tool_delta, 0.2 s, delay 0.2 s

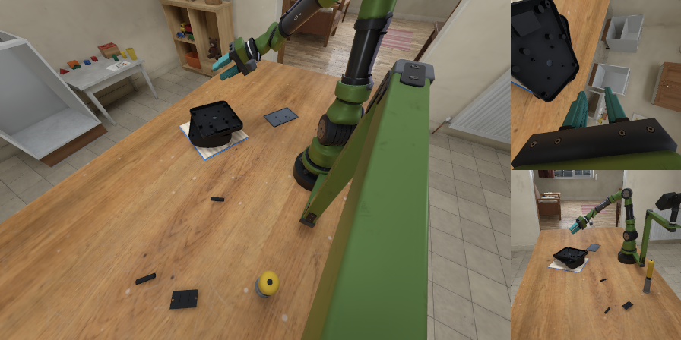R -128 289 650, -88 47 2, -47 -85 -23, 33. Camera 537, 0 81 59, 100 0 0

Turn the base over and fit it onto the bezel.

R516454496470504514500
